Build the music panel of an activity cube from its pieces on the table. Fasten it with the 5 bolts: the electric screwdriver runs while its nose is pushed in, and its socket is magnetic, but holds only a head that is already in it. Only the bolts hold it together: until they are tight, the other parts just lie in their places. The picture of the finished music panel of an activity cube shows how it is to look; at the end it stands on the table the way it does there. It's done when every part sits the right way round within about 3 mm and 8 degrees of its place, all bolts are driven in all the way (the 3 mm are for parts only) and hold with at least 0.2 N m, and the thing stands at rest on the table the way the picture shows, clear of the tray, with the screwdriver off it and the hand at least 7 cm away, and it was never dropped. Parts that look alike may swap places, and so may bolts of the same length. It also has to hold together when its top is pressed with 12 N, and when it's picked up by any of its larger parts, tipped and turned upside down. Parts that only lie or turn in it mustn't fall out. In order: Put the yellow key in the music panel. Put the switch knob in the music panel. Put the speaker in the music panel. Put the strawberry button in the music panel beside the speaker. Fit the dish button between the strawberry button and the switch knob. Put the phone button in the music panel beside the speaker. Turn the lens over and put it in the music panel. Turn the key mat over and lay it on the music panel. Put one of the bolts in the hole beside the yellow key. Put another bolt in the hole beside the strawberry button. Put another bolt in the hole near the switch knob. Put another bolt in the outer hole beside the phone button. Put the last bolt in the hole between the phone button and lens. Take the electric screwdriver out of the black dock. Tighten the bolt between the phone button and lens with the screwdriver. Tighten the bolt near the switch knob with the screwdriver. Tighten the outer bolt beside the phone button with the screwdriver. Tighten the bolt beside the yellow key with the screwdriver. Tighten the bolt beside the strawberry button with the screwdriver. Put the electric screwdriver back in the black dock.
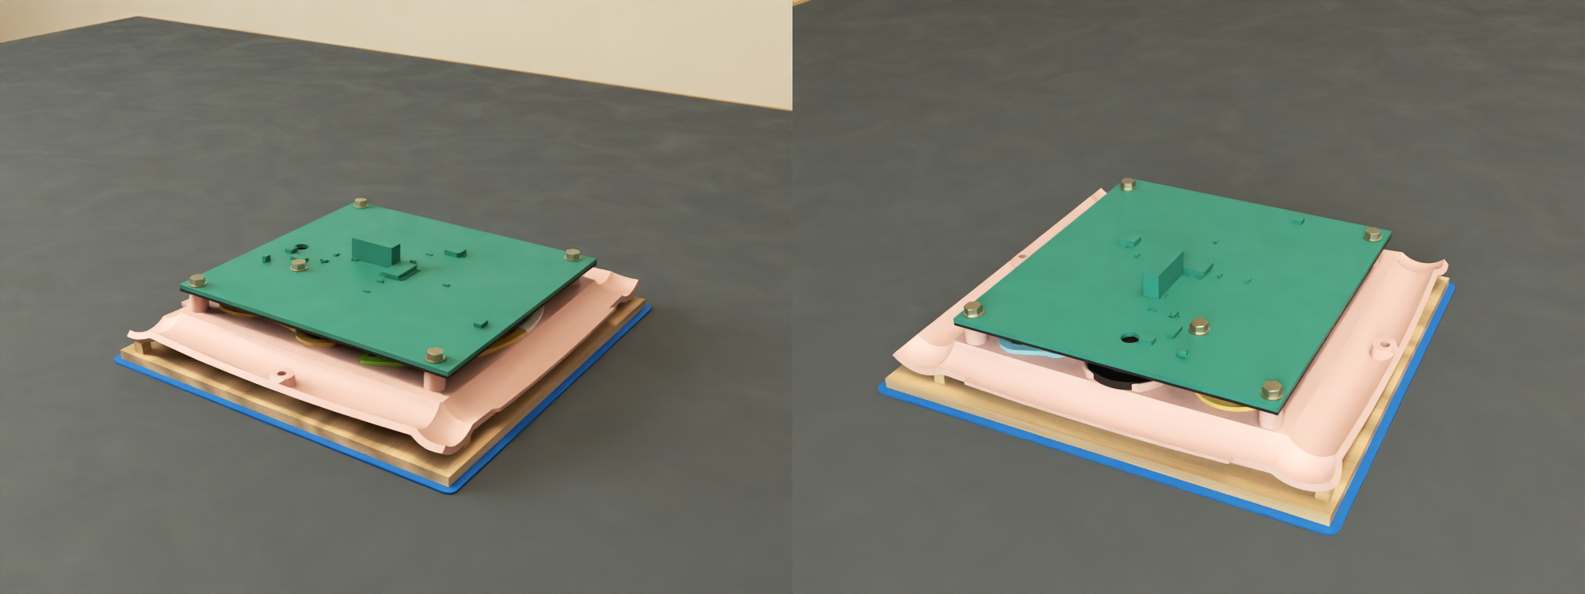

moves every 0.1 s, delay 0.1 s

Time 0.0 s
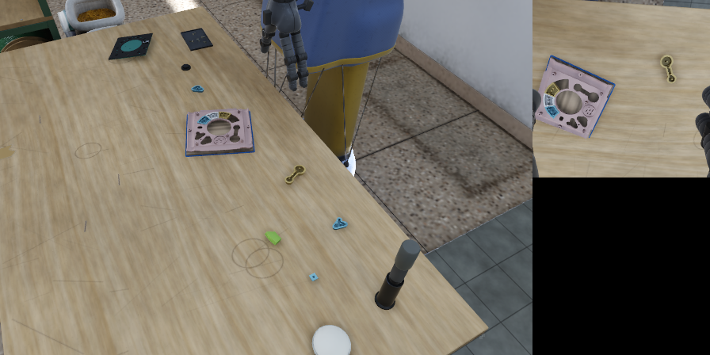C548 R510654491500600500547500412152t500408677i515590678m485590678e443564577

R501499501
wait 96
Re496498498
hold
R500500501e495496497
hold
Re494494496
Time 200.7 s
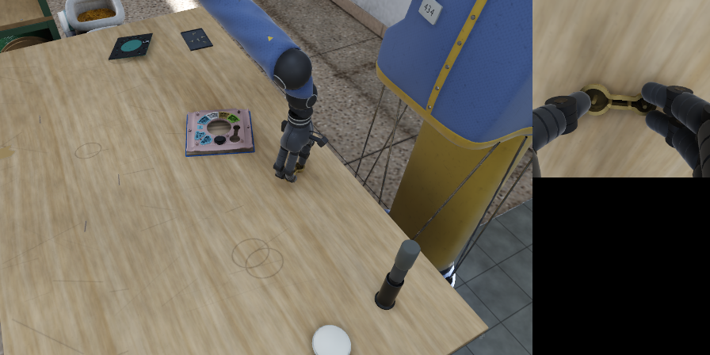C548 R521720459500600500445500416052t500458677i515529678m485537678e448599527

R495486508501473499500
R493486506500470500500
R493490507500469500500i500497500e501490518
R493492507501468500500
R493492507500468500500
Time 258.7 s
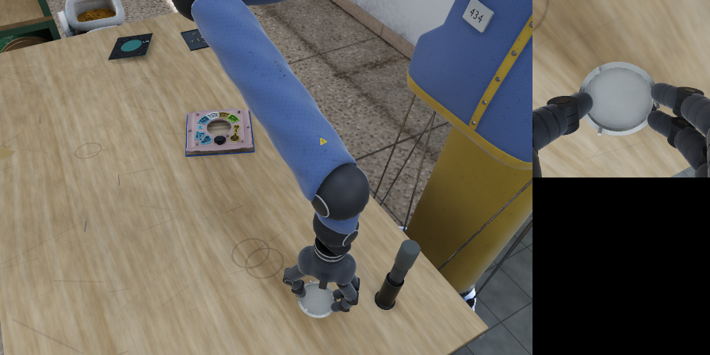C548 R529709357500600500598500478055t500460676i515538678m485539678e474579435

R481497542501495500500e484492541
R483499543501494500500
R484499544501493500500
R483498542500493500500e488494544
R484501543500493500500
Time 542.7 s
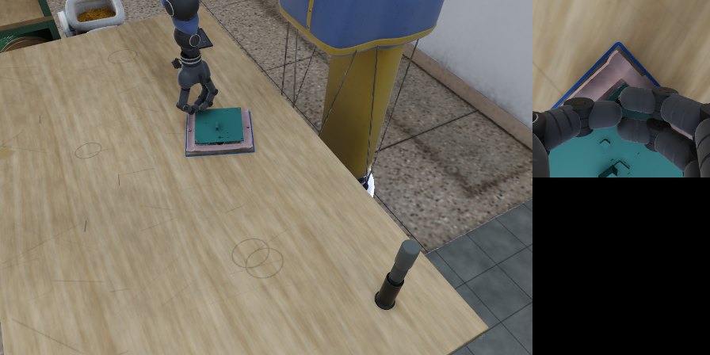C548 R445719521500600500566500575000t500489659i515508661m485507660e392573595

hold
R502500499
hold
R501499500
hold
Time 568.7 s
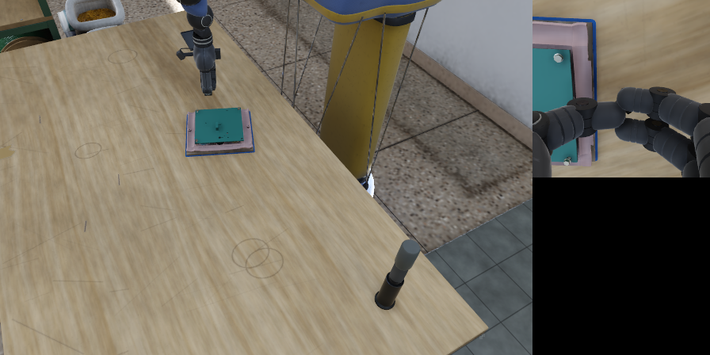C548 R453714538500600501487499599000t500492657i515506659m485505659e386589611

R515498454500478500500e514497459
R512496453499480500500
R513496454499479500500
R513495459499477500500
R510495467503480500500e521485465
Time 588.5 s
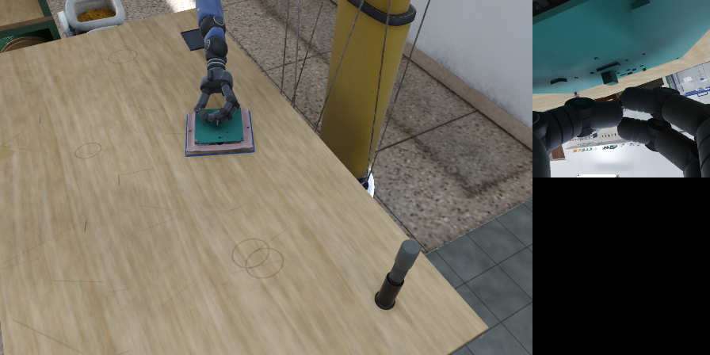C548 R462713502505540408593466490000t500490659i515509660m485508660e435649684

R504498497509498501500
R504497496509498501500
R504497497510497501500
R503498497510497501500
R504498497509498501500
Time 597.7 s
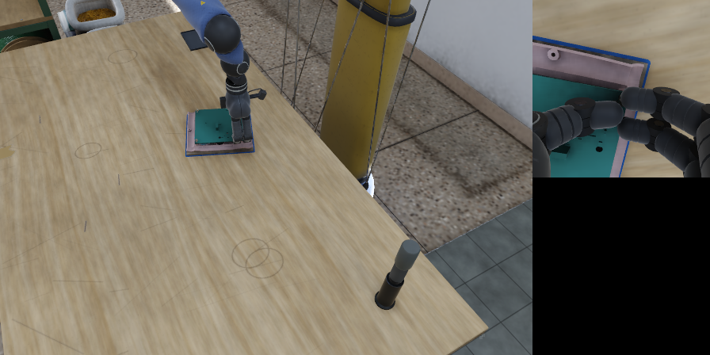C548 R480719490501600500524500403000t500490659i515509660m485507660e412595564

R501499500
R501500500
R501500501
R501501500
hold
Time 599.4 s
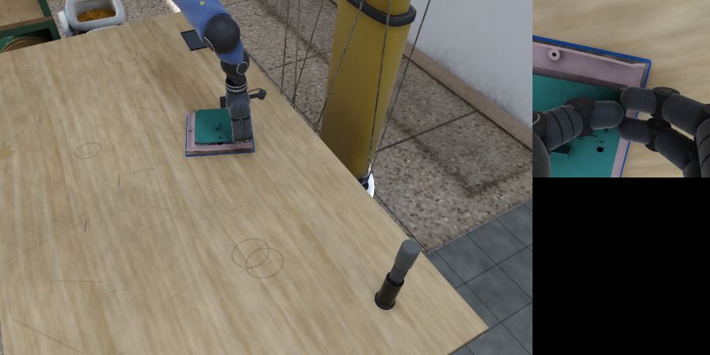C548 R480719491501600500524500403000t500490659i515509660m485507660e412595565

R501499500
R501500500
R501501499
R501501499
R501499500
hold
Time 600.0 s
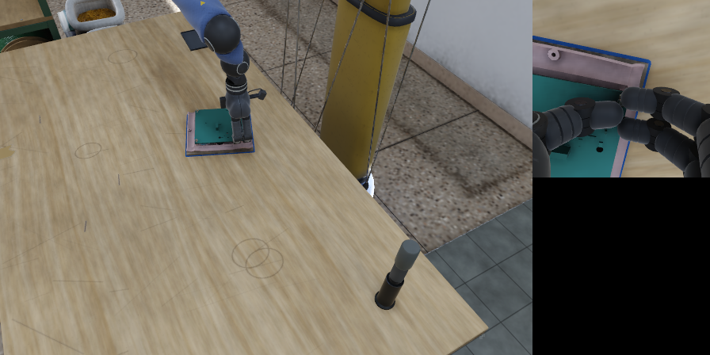C548 R480719490501600500524500403000t500490658i515509660m485507660e412595565

hold
hold
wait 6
R502499499
R503499499
R503499500
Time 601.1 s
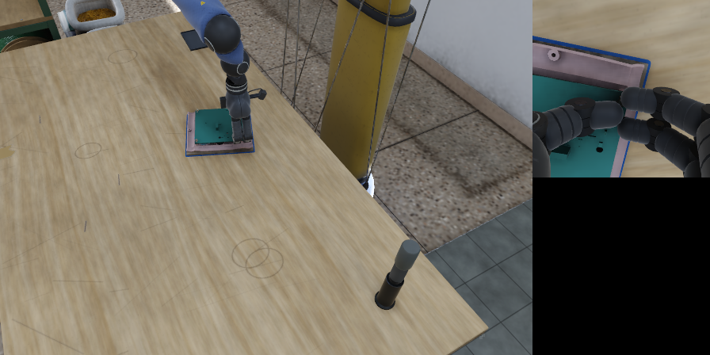C548 R480719490501600500524500403000t500490658i515509660m485507660e412595565

R502500500i500498499
hold
R501499500
hold
hold
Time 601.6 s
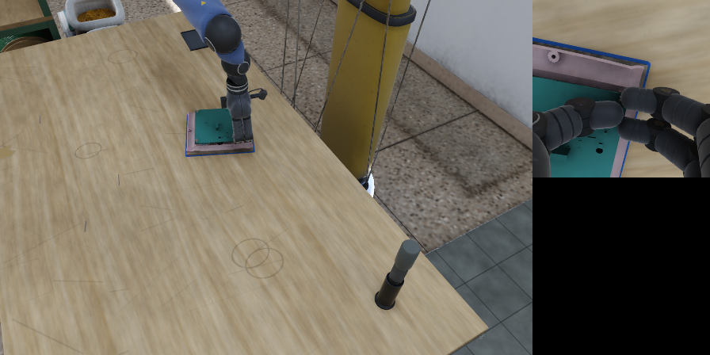C548 R481719490501600500524500403000t500490658i515509660m485507660e412595564

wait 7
R501498500
hold
hold
hold
R501500500
R501501500
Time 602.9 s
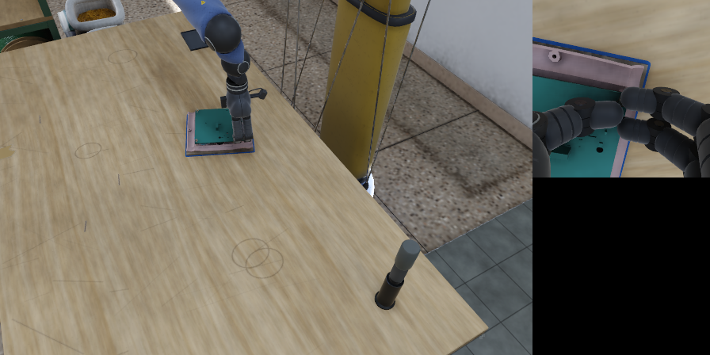C548 R481719491501600500524500403000t500490658i515509660m485507660e412595564

R501501500
R501499500
hold
hold
hold
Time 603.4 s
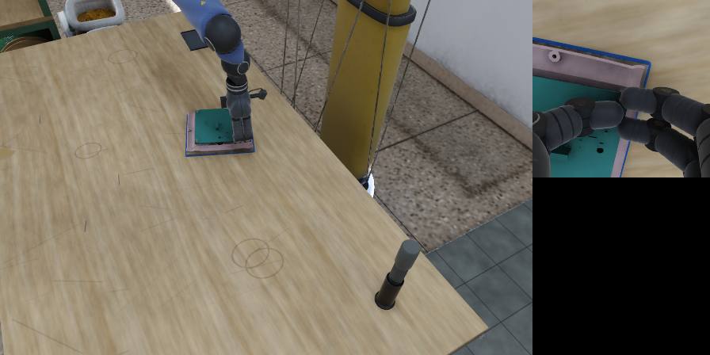C548 R481719491501600500524500403000t500490658i515509660m485507660e412595565

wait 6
R500499500
hold
hold
hold
hold
R501500500
R501501500
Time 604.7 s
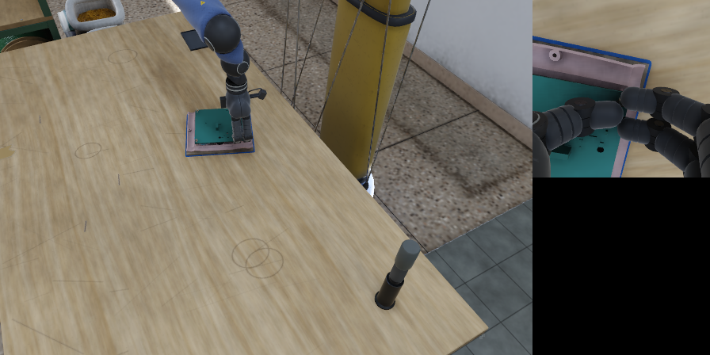C548 R480719491501600500524500403000t500490658i515509660m485507660e412595565

R501499500
hold
hold
hold
hold
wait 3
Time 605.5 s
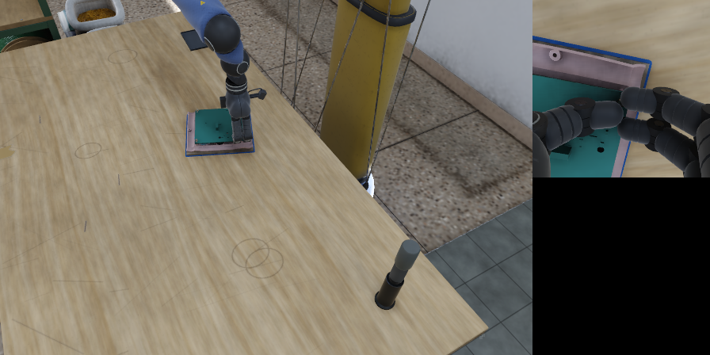C548 R480719491501600500524500403000t500490658i515509660m485507660e412595565

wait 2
R502498499
hold
R502499499
hold
R501500500
hold
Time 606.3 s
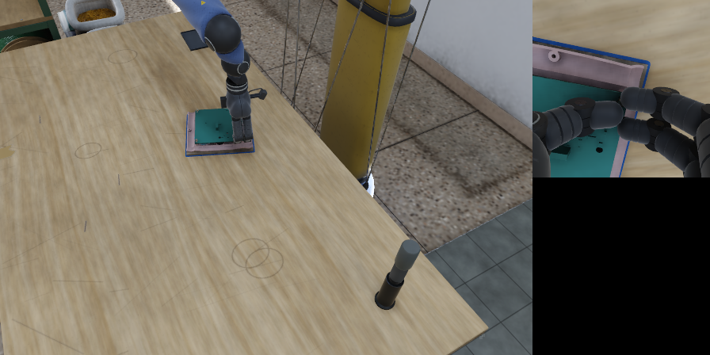C548 R480719490501600500524500403000t500490658i515509660m485507660e412595564

R501500500
R501501499
R501499500
hold
hold
hold
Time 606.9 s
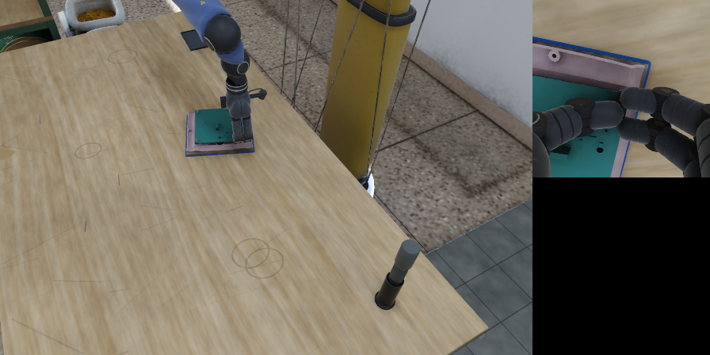C548 R480719491501600500524500403000t500490658i515509660m485507660e412595565

hold
hold
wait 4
R501497499
R501495499
R501494499
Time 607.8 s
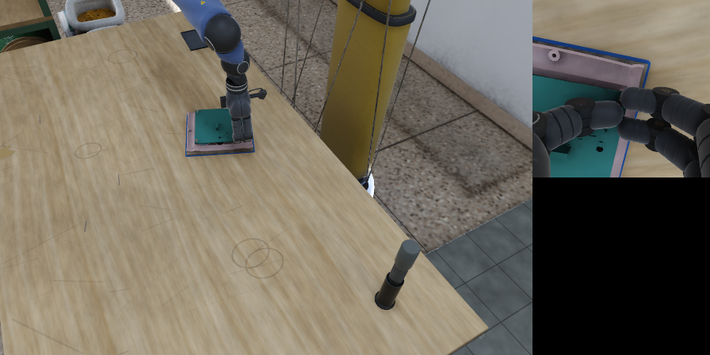C548 R480719490501600500524500403000t500490658i515509660m485507660e412595565

R501494500
R500493500e498491497
R499493499e498485495
R497493497500500501500e498484494
R496495497e499485494
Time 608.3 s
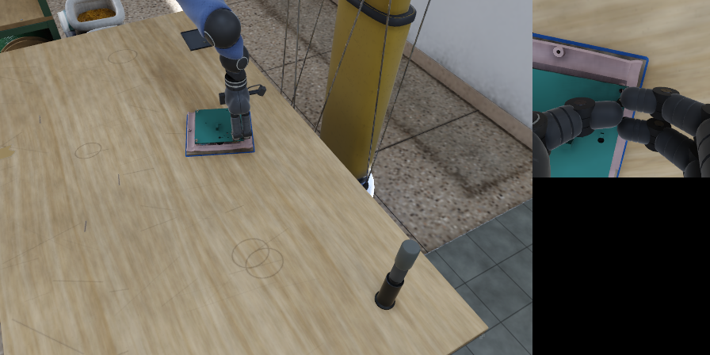C548 R480715490500600500524500403000t500490658i515509660m485507660e411591563

R498497498
hold
hold
Ri500499499
hold
hold
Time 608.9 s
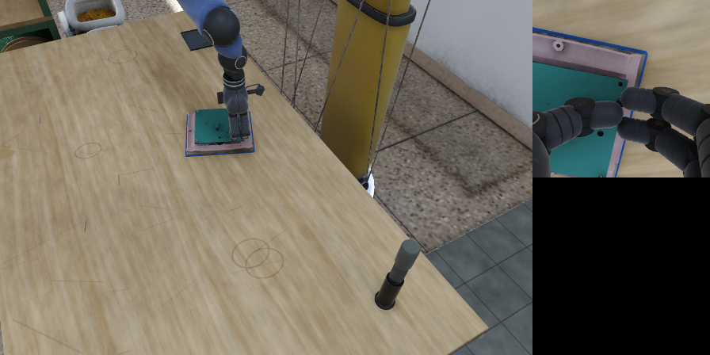C548 R478715490500600500524500403000t500490658i515509660m485507660e411587562

hold
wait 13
R502500500
R505504502
R507508503500501500500
R505507502
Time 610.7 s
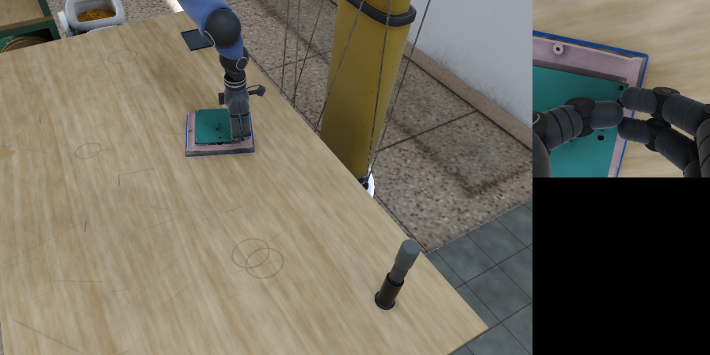C548 R480716490500600500524500403000t500490658i515509660m485507660e411587562

R503505501
hold
hold
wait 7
R500500500
R500500499
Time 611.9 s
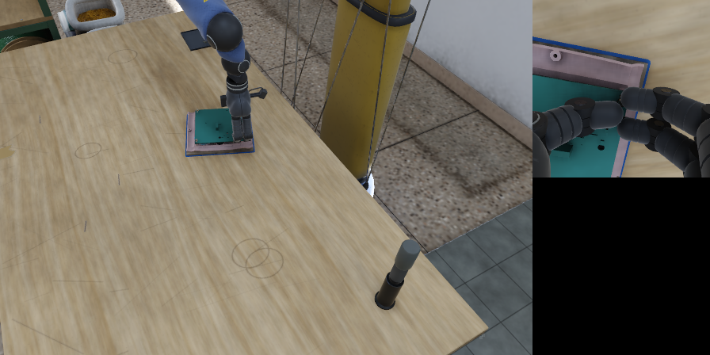C548 R480718491500600500523500403000t500490658i515509660m485507660e412590562

R501500499
R502500500
R502501500
R501500500
R501500500
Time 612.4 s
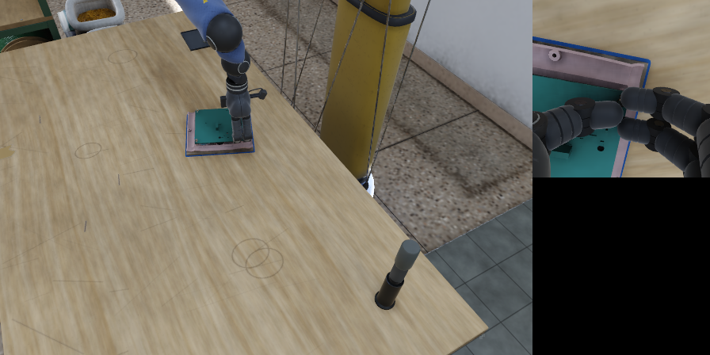C548 R480719490500600500523500403000t500490658i515509660m485507660e412590562

hold
R501500500
R501500500i500499500
R501501500
hold
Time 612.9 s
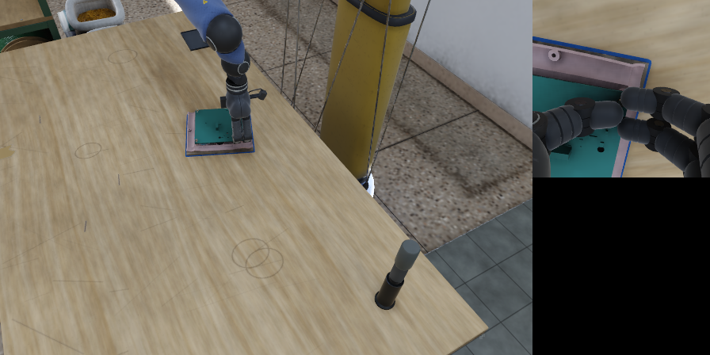C548 R480719491500600500523500403000t500490658i515509660m485507660e412590562

R501501499
R501501500
R502501500
R502501499
R502502499
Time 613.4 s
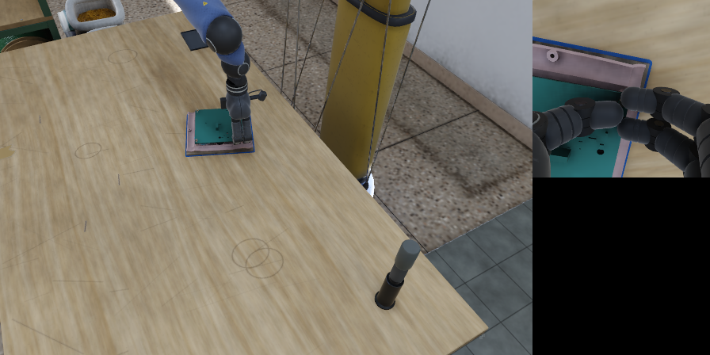C548 R480720491500600500523500403000t500490659i515509660m485507660e412591562

hold
R501501500
hold
R501499500
hold
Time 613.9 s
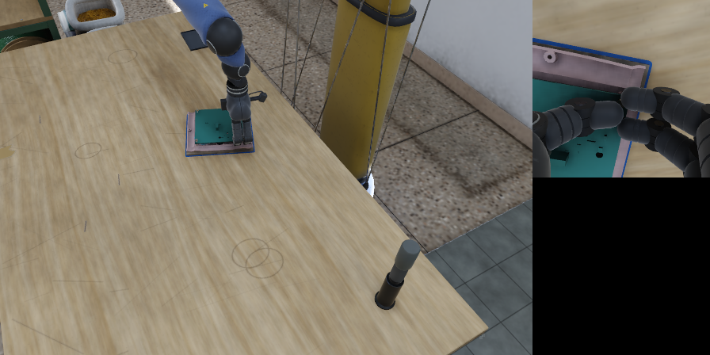C548 R480721490500600500523500403000t500490658i515509660m485507660e413592562

hold
hold
hold
hold
hold
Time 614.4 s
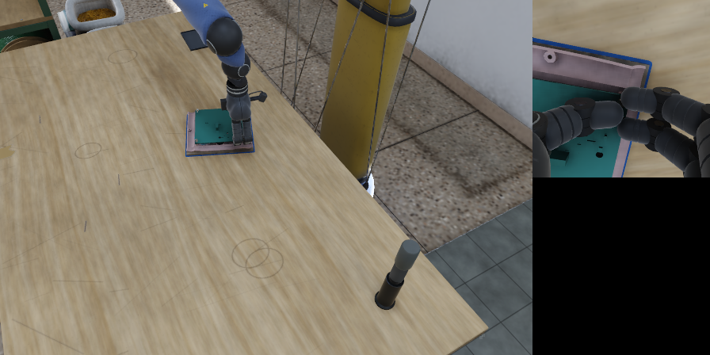C548 R480721490500600500523500403000t500490658i515509660m485507660e413592562

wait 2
R501500500
hold
Rt500499500i500501500m500501500
Rt500498500i500502500m500502500
Rt500496500i500504500m500504500
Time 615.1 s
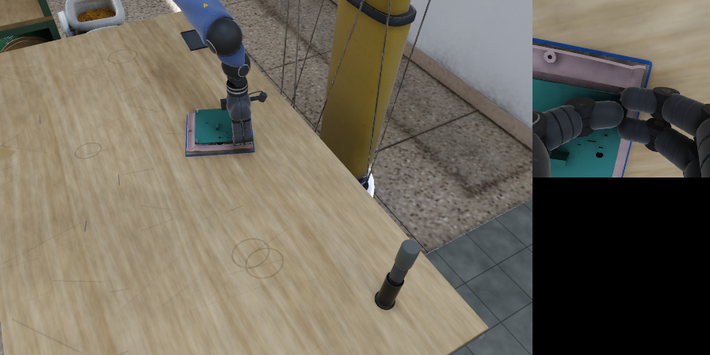C548 R480721491500600500523500403000t500490658i515509660m485508660e413592562

Rt500495500i500505500m500505500
Rt500494500i500506500m500507500
hold
hold
hold
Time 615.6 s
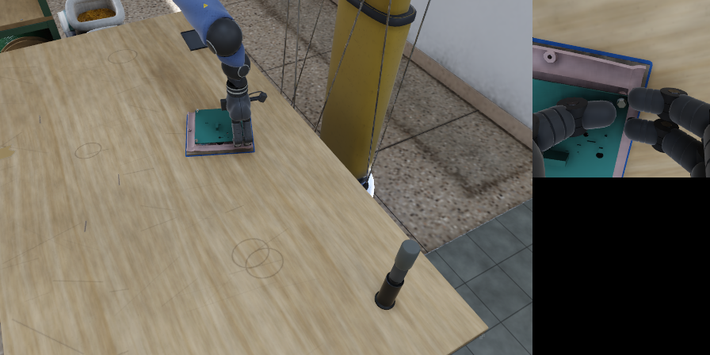C548 R480721491500600500523500403009t500483658i515516660m485515660e413592562

Rm500501500
hold
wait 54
R501493500
R500484501
R499481505500496500500
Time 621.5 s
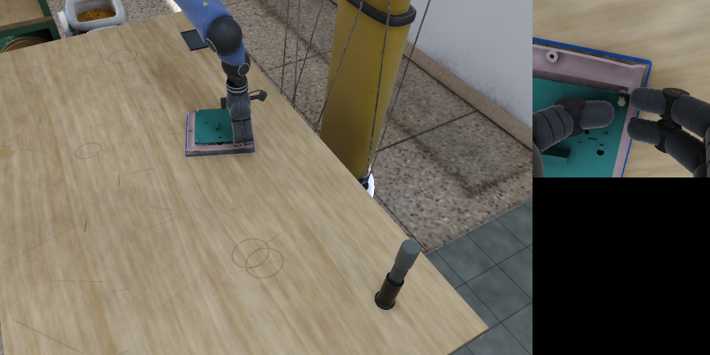C548 R480719491500600500523500403012t500482658i515517660m485517660e412591562

R498484512500490500500
R496489524499486500500
R493493538499484500500e480488526
R489496545500485500500
R487497546500487500500
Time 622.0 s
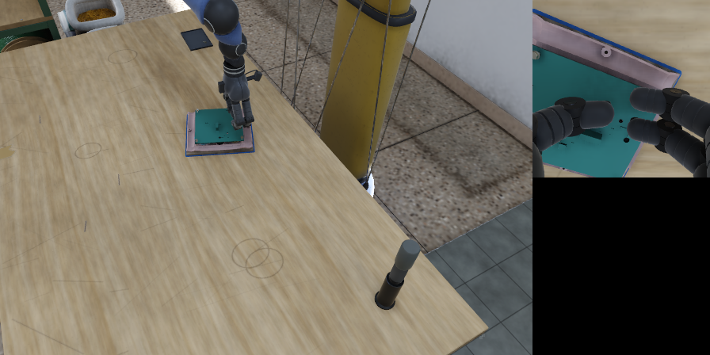C548 R478713501500600499542499409012t500482658i515517660m485517660e405584570

R487499547500488499500e479493539
R487500546500487499500i500499500
R487500546500485499500
R488499545500484500500e483491541
R488500546501484500500
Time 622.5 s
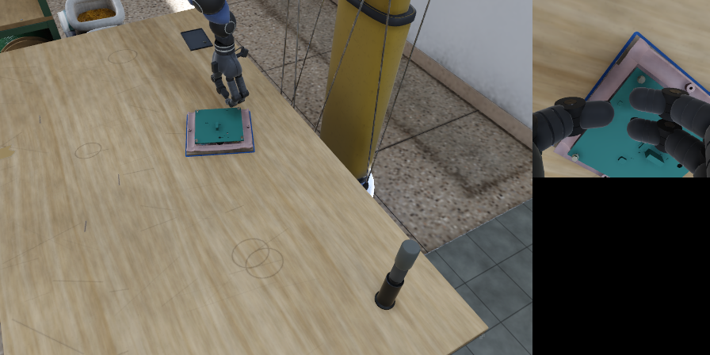C548 R469713530502600497567497426011t500482658i515516660m485517660e394580591

R488501544500484499500
R488501545500484499500e486492547
R488500547500484499500
R488499547500484499500
R487498548500484500500t500501500m500499500e492488553
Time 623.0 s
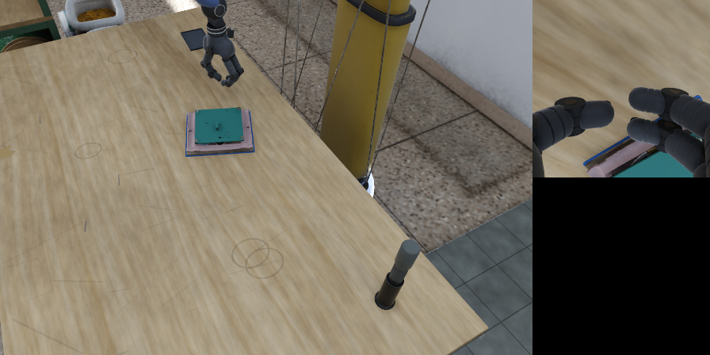C548 R462714556504600498587496450011t500482658i515516660m485517660e387576616

R487497547500484500500
R487498547501484499500
R488500547501484499500e499490556
R487500546500484499500
R487500545500484499500e504489558
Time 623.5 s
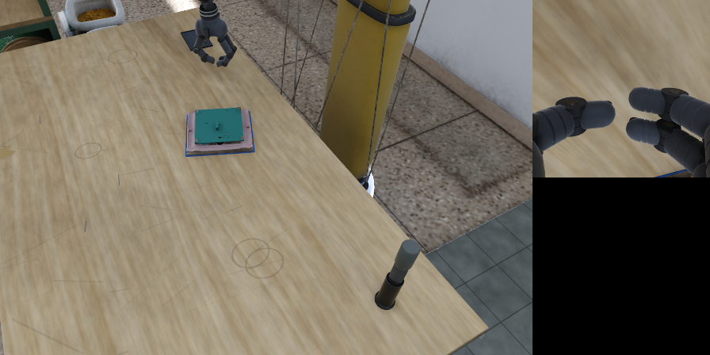C548 R454713583505600499598494479010t500483658i515516660m485516660e384570645

R487499546500484500500
R487498545500484500500e509487556
R489499543501484499500
R488500545501484499500
R486500545500484500500e517487556
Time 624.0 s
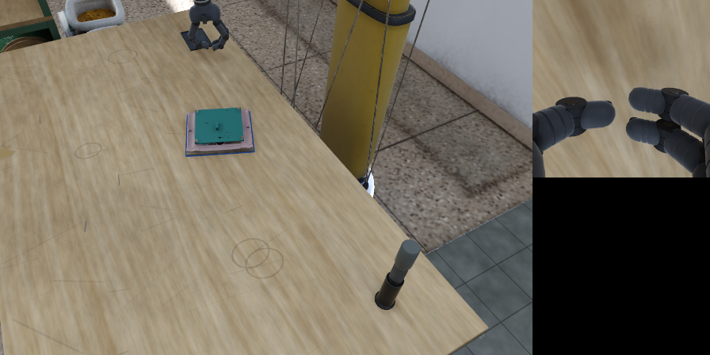C548 R447713608507600500599493511010t500483658i515516660m485516660e388564676

R487502545500484500500
R489503544501485499500
R490506541501485499500e523499547
R491510534501486500500e526510545
R494512526501489500500e525517539
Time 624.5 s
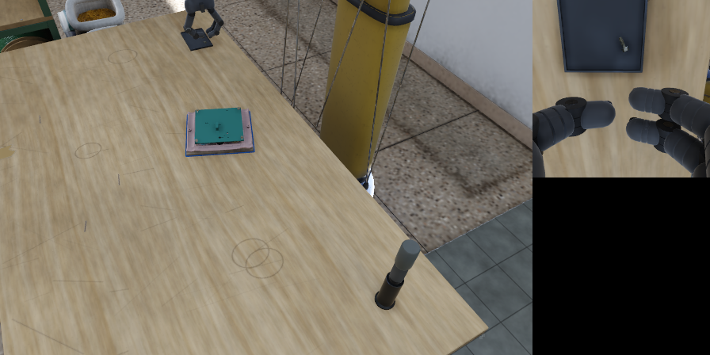C548 R440717632508600502591491540010t500483658i515516660m485516660e399559705

R496511518501492500500e520515528
R498508511500495501500
R500502504500498501500
hold
hold
